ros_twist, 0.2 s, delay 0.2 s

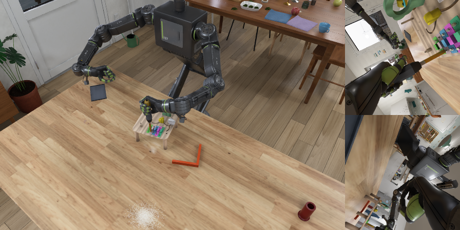R 474 -163 902, 16 98 -12, -99 16 -1, 0, tips 17 39 106, 19 51 108, 6 43 70, -10 41 62, -22 40 56. L 663 227 1003, 83 -47 -31, 51 86 7, 0, tips 65 -96 79, 21 -30 71, 5 -28 60, -11 -27 54, -27 -33 61. Base. Camera 1253 895 1890, -55 -43 -71, -60 80 -2

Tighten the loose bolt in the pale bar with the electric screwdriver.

right_twist: {linear: {x: 0.000, y: 0.000, z: 0.000}, angular: {x: 0.00, y: 0.00, z: 0.00}}
right_gripper: {position: 0.000}
right_thumb: {thumb_x: 0.000, thumb_y: 0.000, thumb_z: 0.000}
right_index: {index_x: 0.000, index_y: 0.000, index_z: 0.000}
right_middle: {middle_x: 0.000, middle_y: 0.000, middle_z: 0.000}
right_ring: {ring_x: 0.000, ring_y: 0.000, ring_z: 0.000}
right_little: {little_x: 0.000, little_y: 0.000, little_z: 0.000}
left_twist: {linear: {x: 0.000, y: -0.002, z: -0.006}, angular: {x: 0.00, y: 0.00, z: 0.00}}
left_gripper: {position: 0.000}
left_thumb: {thumb_x: 0.000, thumb_y: 0.000, thumb_z: 0.000}
left_index: {index_x: 0.000, index_y: 0.000, index_z: 0.000}
left_middle: {middle_x: 0.000, middle_y: 0.000, middle_z: 0.000}
left_ring: {ring_x: 0.000, ring_y: 0.000, ring_z: 0.000}
left_little: {little_x: 0.000, little_y: 0.000, little_z: 0.000}
cmd_vel: {linear: {x: 0.000, y: 0.000}, angular: {z: 0.00}}
